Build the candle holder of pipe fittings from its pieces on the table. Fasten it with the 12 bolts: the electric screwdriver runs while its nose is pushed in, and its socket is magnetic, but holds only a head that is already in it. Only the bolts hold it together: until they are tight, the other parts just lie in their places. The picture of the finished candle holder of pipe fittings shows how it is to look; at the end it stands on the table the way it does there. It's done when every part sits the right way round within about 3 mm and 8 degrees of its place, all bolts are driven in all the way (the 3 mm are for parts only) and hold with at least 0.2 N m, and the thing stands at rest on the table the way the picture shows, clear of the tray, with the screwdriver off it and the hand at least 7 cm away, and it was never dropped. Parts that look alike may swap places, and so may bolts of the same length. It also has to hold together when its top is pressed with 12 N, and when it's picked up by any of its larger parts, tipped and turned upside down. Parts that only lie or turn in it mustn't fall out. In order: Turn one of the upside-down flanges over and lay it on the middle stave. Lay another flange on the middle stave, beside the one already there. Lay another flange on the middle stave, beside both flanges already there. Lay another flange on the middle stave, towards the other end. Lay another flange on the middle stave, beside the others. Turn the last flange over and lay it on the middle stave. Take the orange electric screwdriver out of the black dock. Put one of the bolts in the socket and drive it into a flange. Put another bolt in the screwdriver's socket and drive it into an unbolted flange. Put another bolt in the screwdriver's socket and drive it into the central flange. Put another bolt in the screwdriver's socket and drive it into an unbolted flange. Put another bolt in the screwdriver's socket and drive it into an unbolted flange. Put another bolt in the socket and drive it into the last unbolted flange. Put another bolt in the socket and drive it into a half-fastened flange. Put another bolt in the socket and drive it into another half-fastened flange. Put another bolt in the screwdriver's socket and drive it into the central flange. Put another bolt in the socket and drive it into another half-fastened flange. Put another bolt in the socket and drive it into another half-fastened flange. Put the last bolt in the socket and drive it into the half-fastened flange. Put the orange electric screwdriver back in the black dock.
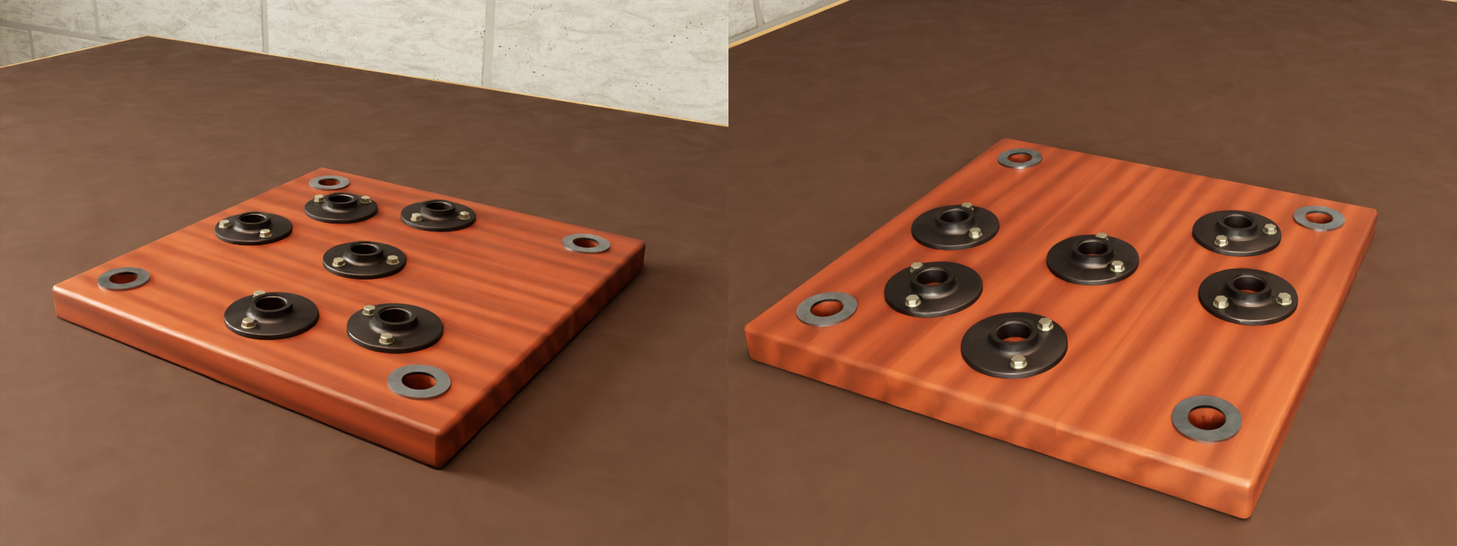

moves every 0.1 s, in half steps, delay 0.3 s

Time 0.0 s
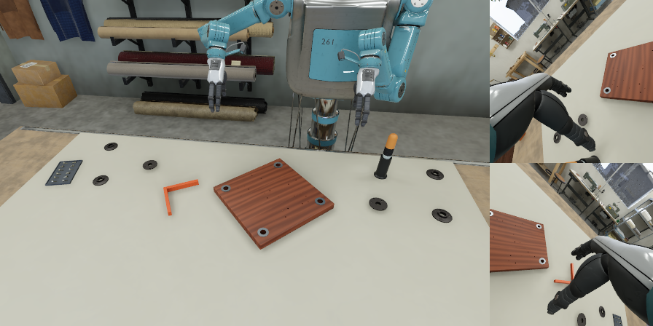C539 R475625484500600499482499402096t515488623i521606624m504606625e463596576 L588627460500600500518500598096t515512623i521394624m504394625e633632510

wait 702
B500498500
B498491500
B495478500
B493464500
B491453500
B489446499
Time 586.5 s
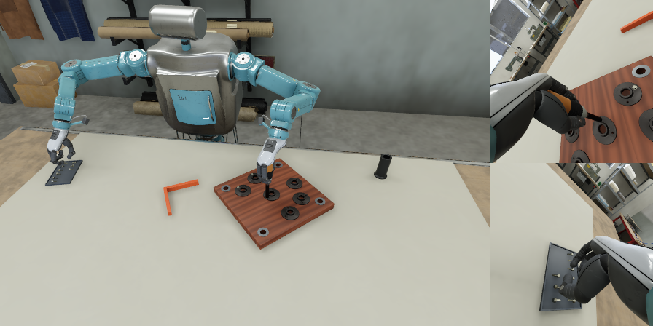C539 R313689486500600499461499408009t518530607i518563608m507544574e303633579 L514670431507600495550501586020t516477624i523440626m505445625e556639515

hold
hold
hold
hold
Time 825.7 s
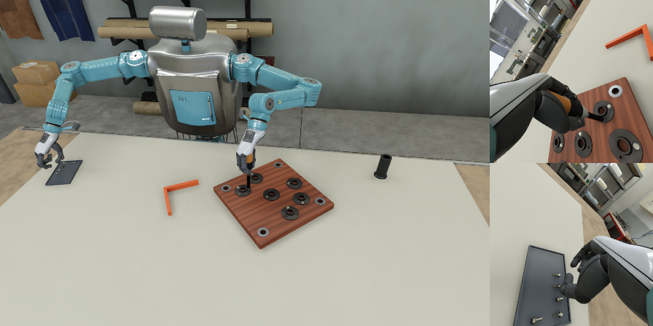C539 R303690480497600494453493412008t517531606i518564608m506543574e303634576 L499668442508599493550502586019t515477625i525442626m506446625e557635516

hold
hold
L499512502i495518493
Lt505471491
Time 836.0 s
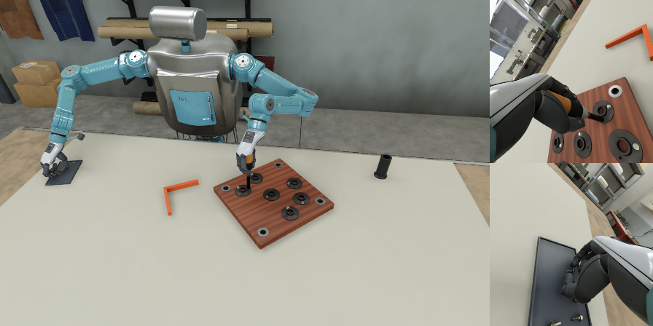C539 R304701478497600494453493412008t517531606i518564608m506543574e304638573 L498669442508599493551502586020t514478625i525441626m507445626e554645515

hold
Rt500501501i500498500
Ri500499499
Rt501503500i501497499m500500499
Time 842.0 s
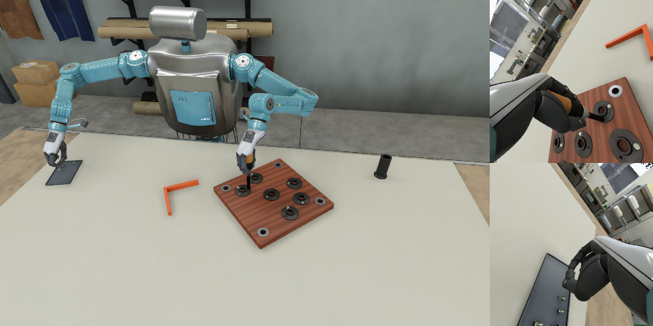C539 R314686477485599494487493401000t518540606i519553608m507545564e304635573 L499668442508599493551502586020t516478625i525441626m507445626e554645515

R580482491493438521500 L491454501
R578484491492438520500 L482450503502502501500
R576484492486438519500e502496488 L460450506501504503500
R576484492483438516500 L441454509501506504500
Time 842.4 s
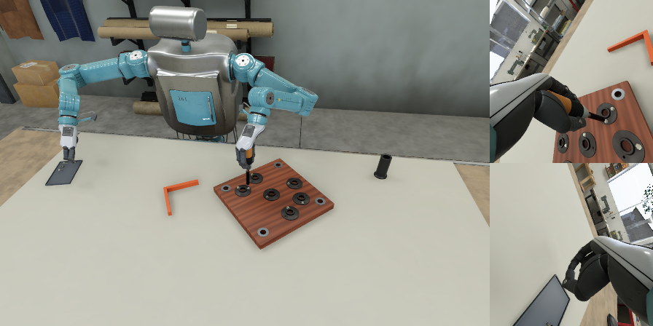C539 R329679474472595483533493406000t518540606i519553608m507545564e304634570 L498662442508599493551502586020t516479625i525441626m507445626e553644513

R576484492481438515500 L423458512501506504500
R574484492479438512500 L410458512503508505500t502485497
R574484492477438512500 L404458512503510505500
R574484492477438512500 L402456513502510507500
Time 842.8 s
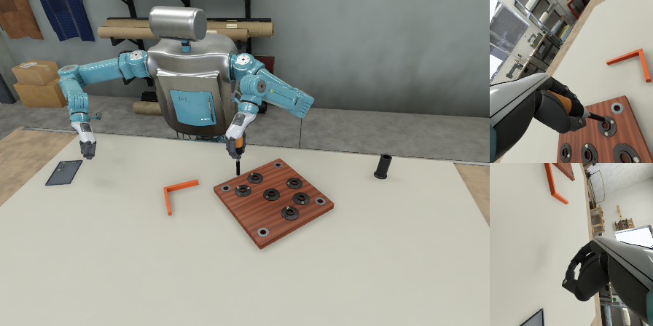C539 R346675471472587460573492432000t518540606i519553608m507545564e304634568 L488652444505600494553502585020t516479625i525441626m507445626e548642506

R574484492477438512500 L402458513502508507500
R573484489478438510500 L402460513503508505500
R571486489477438506500 L403460514503508505500
R570488490477438501500 L403460514502510507500
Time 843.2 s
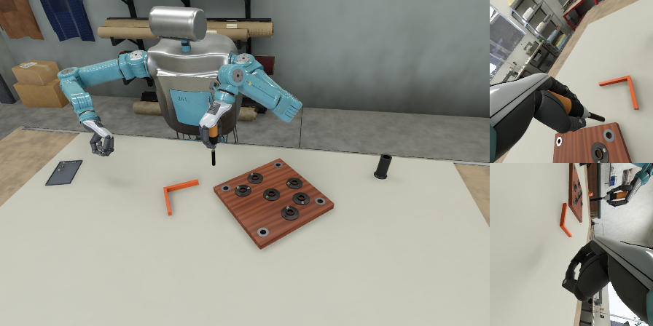C539 R362672468488577437596493473000t518540606i519553608m507545564e305636563 L468643447501600495559503581020t516479625i525441626m507445626e535639496

R571486489476438497500 L403460514502510507500
R571486487475436494500e534534446 L403460514502508507500
R569486486476436490500 L403460514502508507500
R570484484476438490500 L405460514500508506500
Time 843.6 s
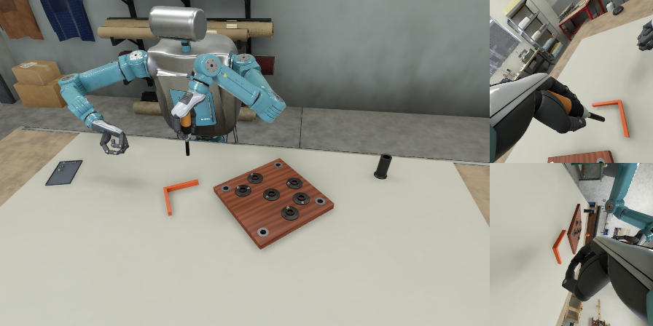C539 R379668465517565426598495519000t518540606i519553608m507545564e309640555 L446635450497600498564504577020t516479625i525441626m507445626e518634488

R568482483478440489500 L414468513501508504500
R566482483481442488500 L426478510501508504500t501485497
R557484484483450486500 L445498508501506504500e466488500
R545486489488462490500 L467516506e492494500
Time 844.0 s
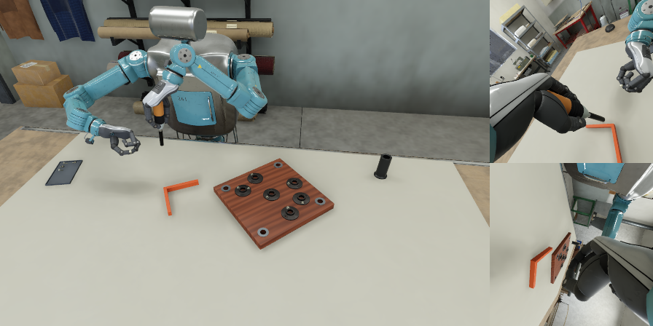C539 R395664462554550433579497561000t518540606i519553608m507545564e318647541 L426626454493600499568505573020t516479625i525441626m507445626e501627485

R527492494494476494500 L484524505e508500500
R514496496497488497500 L492524504
L495520503
L497512501
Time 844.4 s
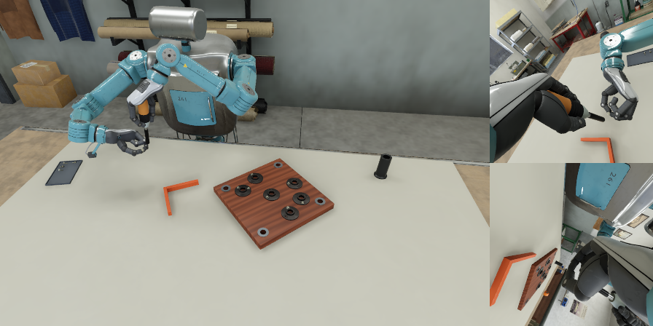C539 R407661459578538451554499584000t518540606i519553608m507545564e332650527 L415627455491600501570506571020t516478625i525441626m507445626e493624484

hold
hold
hold
hold
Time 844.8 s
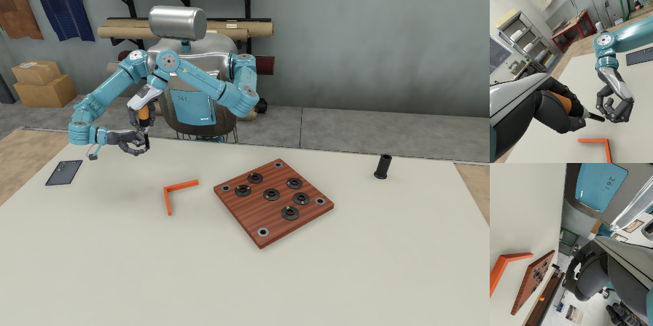C539 R408660459580537453551499586000t518540606i519553608m507545564e335650524 L414631456491600500570506571020t516478625i525441626m507445626e494626485

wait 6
Lt502485497
hold
hold
hold
Rt500503499
hold
hold
hold
Ri500496498
hold
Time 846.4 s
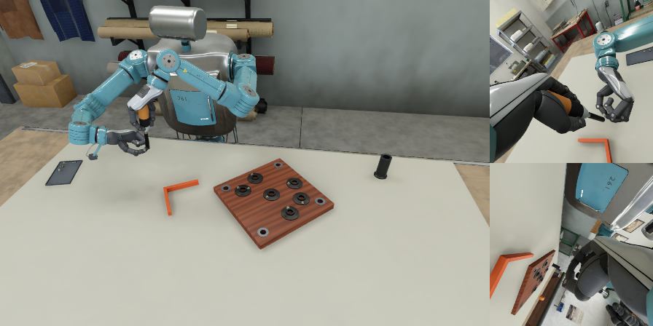C539 R408660459580537453551499586000t518540606i519553608m507545564e335650524 L414631456491600500570506571020t516478625i525441626m507445626e495626485

hold
hold
hold
hold
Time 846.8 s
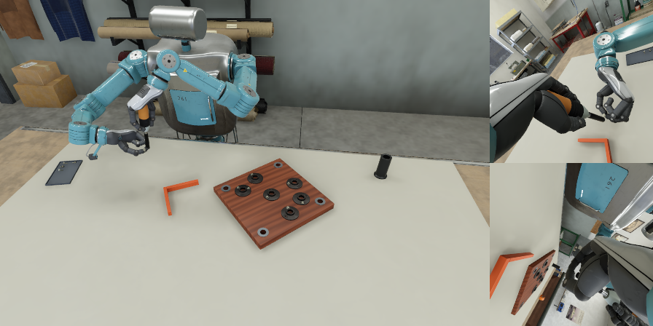C539 R408660459580537453551499586000t518540606i519553608m507545564e335650524 L414631456491600500570506571020t516478625i525441626m507445626e495626485

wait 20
Lm499503498
hold
Ri501496497 Lt503486497
hold
hold
Rt500502499
Lt502486497
hold
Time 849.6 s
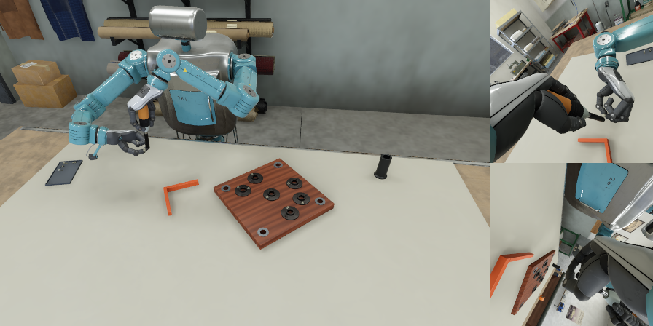C539 R408660459580537453551499586000t518540606i519553608m507545564e335650524 L414631456491600500570506571020t516478625i525441626m506446626e495626485

Rt500503499
hold
hold
hold
Rt500502499
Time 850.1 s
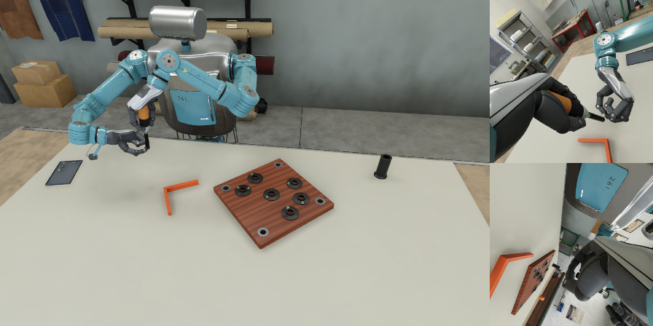C539 R408660459580537453551499586000t518540606i519553608m507545564e335650524 L414631456491600500570506571020t516478625i525441626m506446626e495626485

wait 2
Rt500503499
Lt501486497
hold
Lm500502499
Rt500502499
Lt502486497
hold
Rt500503499
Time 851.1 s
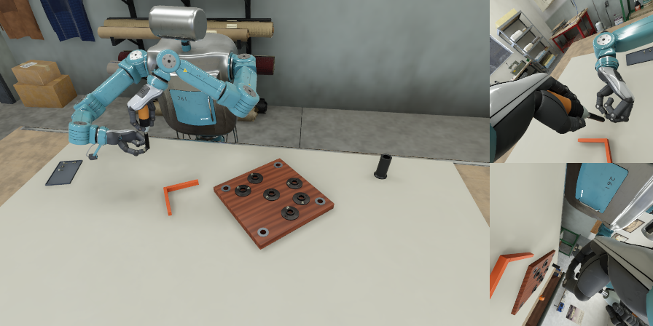C539 R408660459580537453551499586000t518540606i519553608m507545564e335650524 L414631456491600500570506571020t515478625i525441626m506445626e495626485

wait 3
Rt500502499 L500498500500498500500
L499498502501492498500
L499498502501482496500
Rt500503499 L497498503502470494500e492472500
Re496496499 L497498503502460492500e493452502
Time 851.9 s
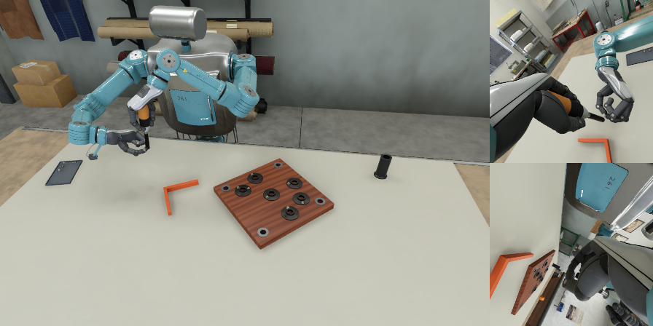C539 R408660459580537453551499586000t518540606i519553608m507545564e335650524 L414631456491600500570506571020t515478625i525441626m506445626e495626485

L497498503502456492500e490440505
L499496504500460492500e487442508
L499500502500470494500e487458508
Rt500502499 L500498500501480496500
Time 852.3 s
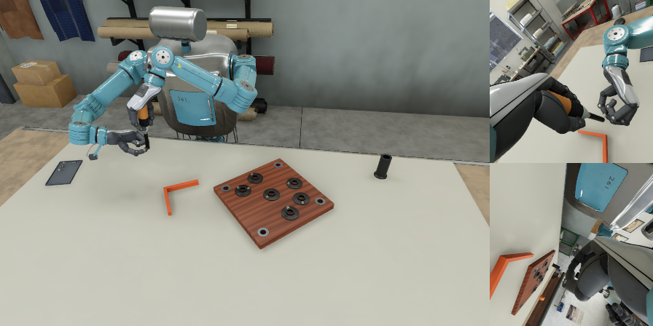C539 R408660459580537453551499586000t518540606i519553608m507545564e335650524 L414631456495600500554503584020t515478625i525441626m506445626e493620485

hold
L500500500500498500500
Rt500503499
hold
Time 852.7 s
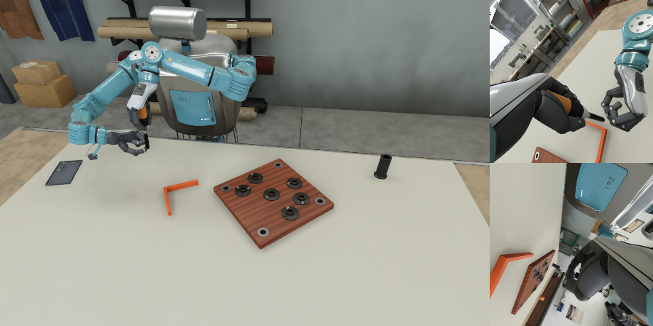C539 R408660459580537453551499586000t518540606i519553608m507545564e335649524 L414631457499600500533500594020t515478625i525441626m506445626e490611486

hold
L500498500
Rt500502499
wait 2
Rt500503499
Lt503486497
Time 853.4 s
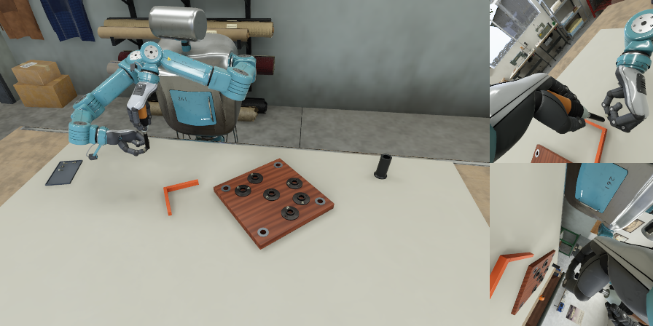C539 R408660459580537453551499586000t518540606i519553608m507545564e335649524 L414631457499600500532500595020t515478625i525441626m506445626e490611486

hold
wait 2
Lt502486497
hold
hold
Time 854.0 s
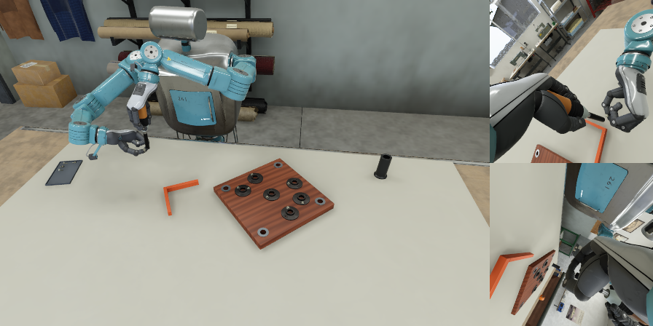C539 R408660459580537453551499586000t518540606i519553608m507545564e335649524 L414631457499600500532500595020t516478625i525441626m506445626e490611486

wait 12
Lt501486497
hold
hold
hold
Li497512496
Lt502486497
hold
Li498511496
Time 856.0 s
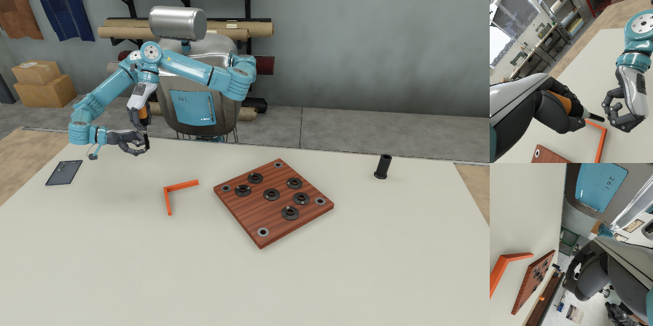C539 R408660459580537453551499586000t518540606i519553608m507545564e335649524 L414631457499600500532500595020t515478625i525441626m506445626e490611486

hold
hold
hold
L496498501
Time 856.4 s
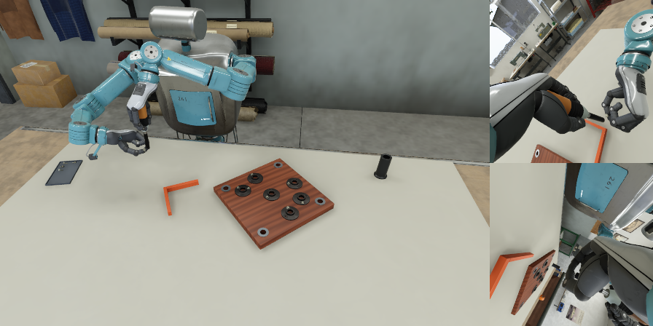C539 R408660459580537453551499586000t518540606i519553608m507545564e335649524 L414631457499600500532500595020t515478625i524441626m506445626e490611486

L490500499
L484500497
L484500497
L489500501
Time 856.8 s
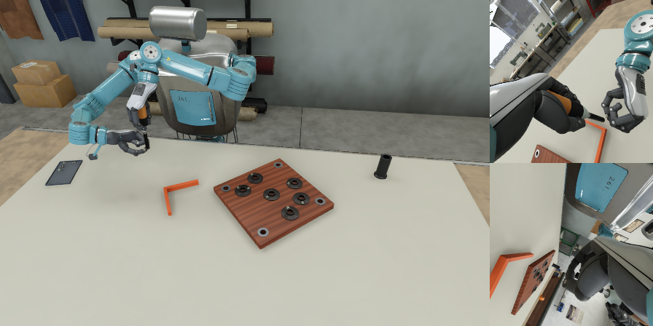C539 R408660459580537453551499586000t518540606i519553608m507545564e335649524 L413631457499600500532500595020t515479625i525441626m506445626e489611486

L496500501
hold
Lt503486497
hold
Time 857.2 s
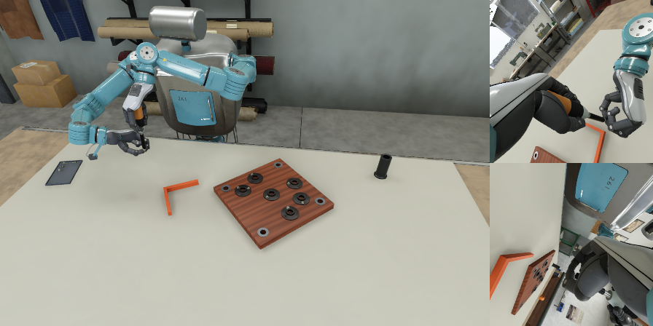C539 R408660459580537453551499586000t518540606i519553608m507545564e335649524 L411632456499600500532500595020t515479625i525441626m506445626e487611487

hold
hold
hold
hold
hold
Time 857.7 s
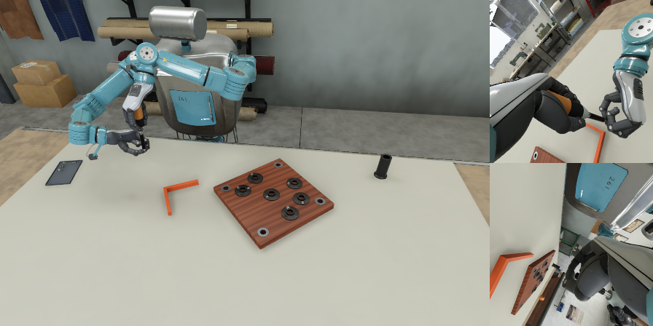C539 R408660459580537453551499586000t518540606i519553608m507545564e335649524 L411632456499600500532500595020t516479625i525441626m506445626e487611487

hold
L500500500
hold
L500502500
L500502500
L499502502
L499502502
hold
Rt500502499
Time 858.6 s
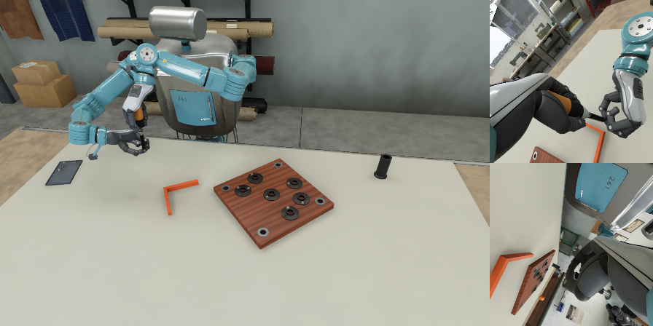C539 R408660459580537453551499586000t518540606i519553608m507545564e335649524 L411632456499600500532500595020t516479625i525441626m506445626e487611487

hold
L500498500
Lm500503499
hold
L502500501
hold
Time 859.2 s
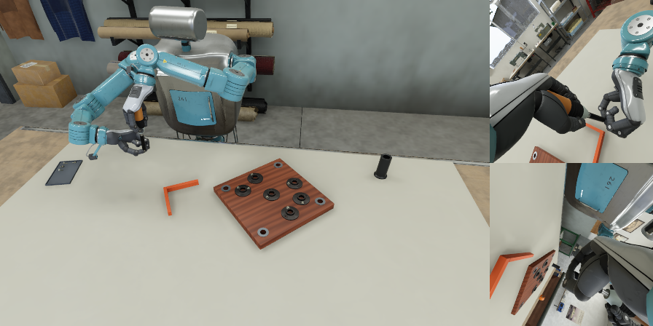C539 R408660459580537453551499586000t518540606i519553608m507545564e335649524 L410633457499600500532500595020t516479625i525441626m506445626e487612486

Rt500503499
L499500502
L499498502
Rt500502499 L500496500t502486497
R500498500 L501488498
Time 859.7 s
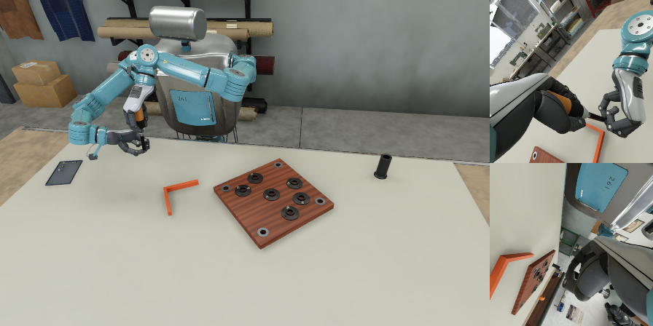C539 R408660459580537453551499586000t518540606i519553608m507545564e335649524 L411633457499600500532500595020t516479625i525441626m506445626e487612486

L503482499
L508478500
L514482502
Rt500503499i500498499 L516488501e516490501
L515494500
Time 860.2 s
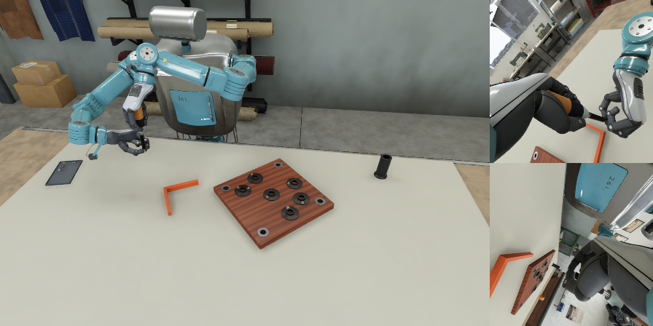C539 R408660459580537453551499586000t517539606i519553608m507545564e335649524 L411631456499600500532500595020t516479625i525441626m506445626e487611487

L497500501
Rt501503499
hold
hold
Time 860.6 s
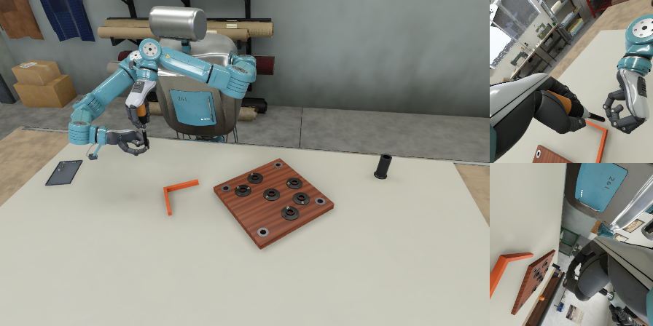C539 R408660459580537453551499586000t517541606i519551607m507545564e335649524 L414629457499600500532500595020t516479625i525441626m506446626e489609487

hold
Lt501486497
hold
L500498500
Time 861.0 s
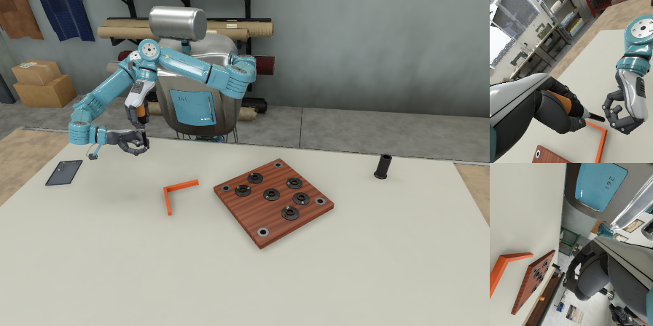C539 R408660459580537453551499586000t518541606i519552607m507545564e335649524 L413629457499600500532500595020t516479625i525441626m506446626e488609487

hold
hold
Li497511496
Lm500503498
hold
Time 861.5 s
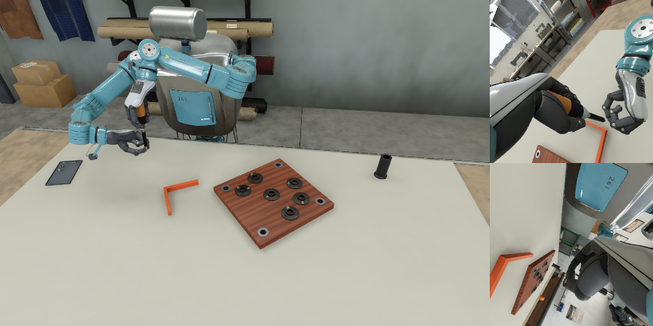C539 R408660459580537453551499586000t518541606i519552607m507545564e335649524 L413629457499600500532500595020t515479625i525441626m506446626e488609487

hold
hold
hold
hold
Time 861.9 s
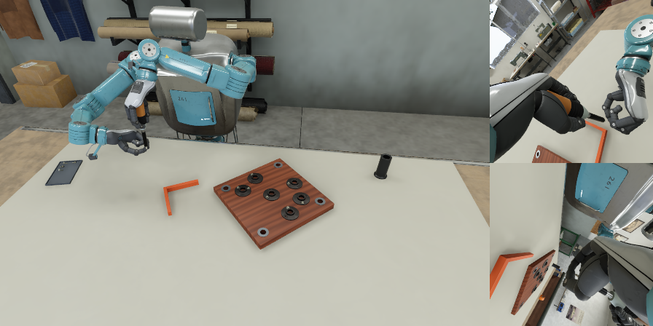C539 R408660459580537453551499586000t518541606i519552607m507545564e335649524 L413629457499600500532500595020t515479625i524441626m506445626e488609487

hold
hold
hold
Lt502486498
hold
hold
hold
hold
hold
Lm500503499
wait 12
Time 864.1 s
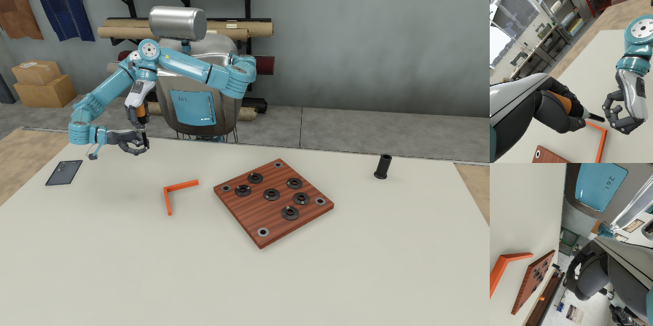C539 R408660459580537453551499586000t518541606i519552607m507545564e335649524 L413629457499600500532500595020t515479625i524441626m506445626e488609487

hold
hold
hold
Lt503485497
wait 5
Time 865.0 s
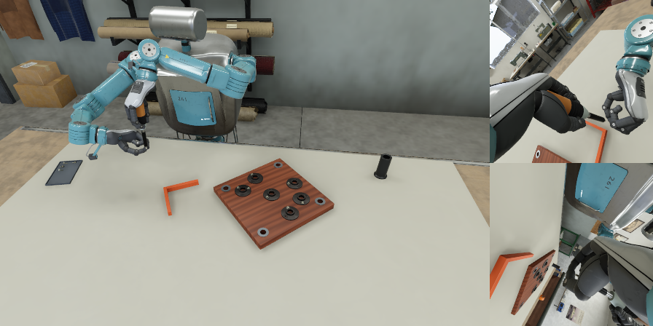C539 R408660459580537453551499586000t518541606i519552607m507545564e335649524 L413629457499600500532500595020t516479625i524441626m506445626e488609487

Lt502486497
hold
hold
hold
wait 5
